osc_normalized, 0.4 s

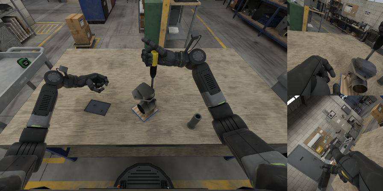R 474 7 1145, -57 82 -1, 82 57 2, 0, tips 66 95 80, 22 47 75, 5 44 75, -11 43 75, -29 45 75. L 491 198 962, -29 -78 -55, -94 35 0, 7, tips 17 -31 107, 18 -63 108, 7 -44 74, -10 -40 66, -22 -39 59. Base. Head 0 50. Camera 77 1 1412, 63 0 -78, 0 -100 0

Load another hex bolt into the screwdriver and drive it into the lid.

[-0.003, 0.007, 0.052, 0.000, 0.000, 0.000, 1.00, 0.000, 0.000, 0.000, 0.000, 0.000, 0.000, 0.000, 0.000, 0.000, 0.000, 0.000, 0.000, 0.000, 0.000, 0.000, -0.008, 0.023, -0.053, 0.069, 0.022, 0.123, 0.98, 0.004, -0.028, -0.004, 0.003, 0.025, -0.009, 0.000, 0.000, -0.013, 0.000, 0.003, -0.010, 0.005, 0.000, -0.011, 0.000, 0.000, 0.000, 0.000, 0.000]
